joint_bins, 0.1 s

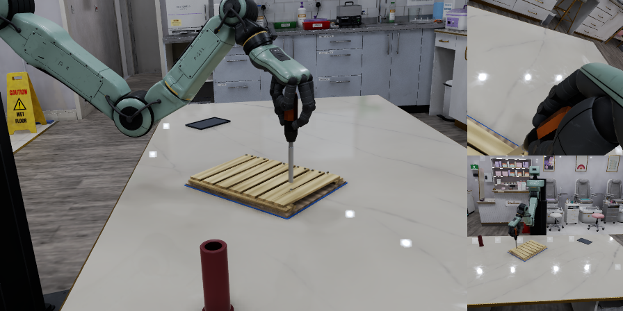R joints -4 43 94 -20 -105 24, 760 -9 193, 0 1 -100, 86 -51 0, 19, tips 20 38 148, 31 73 149, 9 78 149, -13 51 67. Torso joints 510. Base. Camera 870 -999 445, -23 92 -32, 97 22 -5

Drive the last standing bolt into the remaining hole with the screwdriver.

128 128 128 128 128 128 9 128 128 128 128 128 128 128 128 128 128 128 128 128 128 128 128
